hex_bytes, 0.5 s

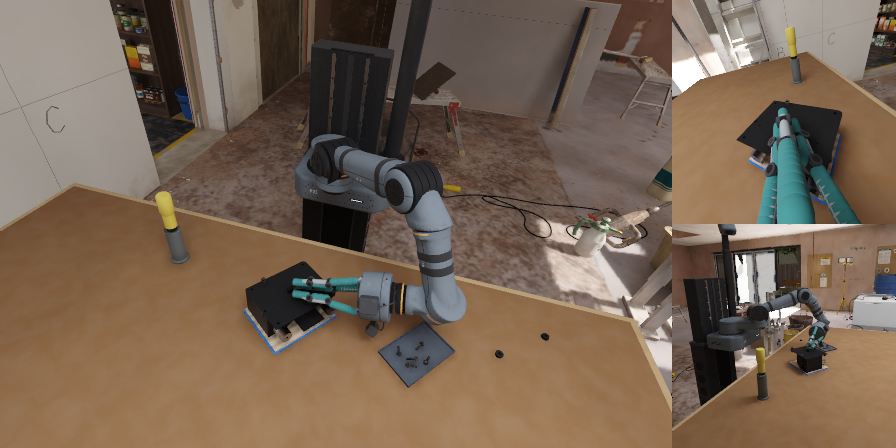R -33 598 512, -95 19 23, 12 -48 87, 14. Base. Camera 704, 5 63 78, 100 -8 0

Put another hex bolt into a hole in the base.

7D57EA80A800800800ECB800800800
